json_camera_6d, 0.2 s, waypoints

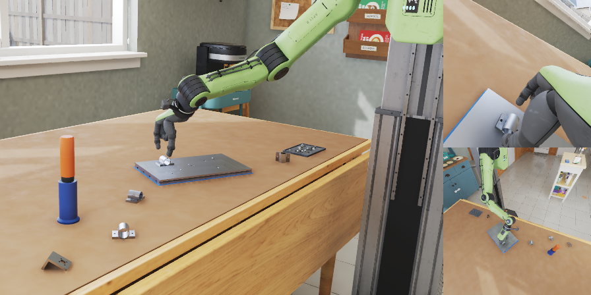R -169 3 1542, -12 95 29, -55 -31 77, 33, tips 15 14 124, 15 80 125, 6 43 75, -10 40 66. Base. Camera 466, 5 -97 -25
{"arm": {"position": [-0.169, 0.003, 1.542], "rotation": [-0.823, 0.065, -0.564, -0.554, -0.307, 0.774], "gripper": 0.033, "thumb": [0.015, 0.014, 0.124], "index": [0.015, 0.080, 0.125], "middle": [0.006, 0.043, 0.075], "ring": [-0.010, 0.040, 0.066]}, "base": [0.000, 0.000, 0.000]}

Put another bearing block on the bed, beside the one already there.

{"arm": {"position": [-0.164, 0.001, 1.524], "rotation": [-0.750, 0.049, -0.659, -0.642, -0.293, 0.708], "gripper": 0.028, "thumb": [0.015, 0.018, 0.124], "index": [0.015, 0.075, 0.125], "middle": [0.006, 0.043, 0.075], "ring": [-0.010, 0.040, 0.066]}, "base": [0.000, 0.000, 0.000]}
